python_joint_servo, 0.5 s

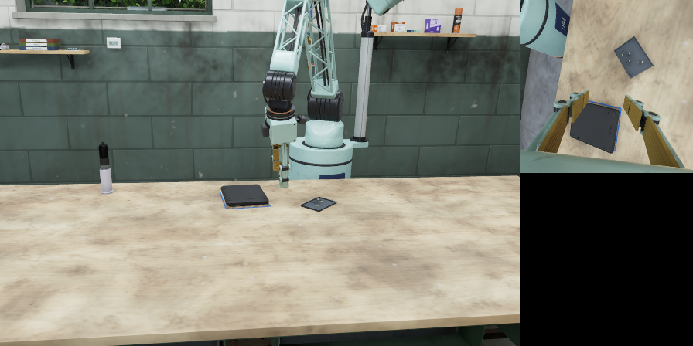R joints 38 32 116 -6 53 64, 447 -367 113, -33 15 -93, 93 -11 -34, 90. Torso joints 11. Base. Camera 1873 -915 580, -91 30 -29, 31 95 2
arm.servo_j([0.669, 0.564, 2.019, -0.103, 0.922, 1.116])
arm.gripper.move(0.090)
torso.move(0.011)
base.move(0.000, 0.000, 0.000)

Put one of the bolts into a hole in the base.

arm.servo_j([0.598, 0.619, 1.950, -0.124, 1.049, 0.838])
